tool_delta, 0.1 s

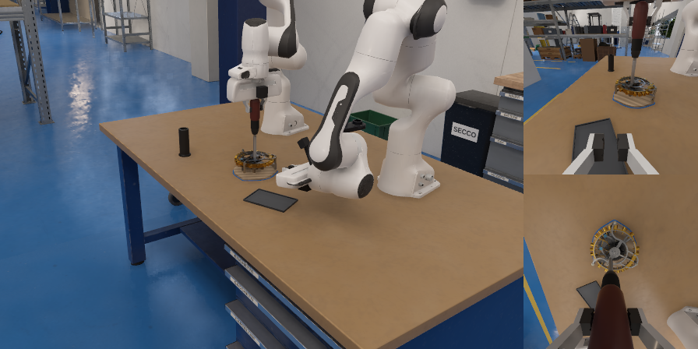R -14 466 1620, 0 100 0, 83 0 56, 35. L 97 595 1397, -69 14 71, 72 0 69, 14. Camera 713, 1 40 92, 100 -2 0

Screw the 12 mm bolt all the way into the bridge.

R501501505500500500490 L500500500500500500500
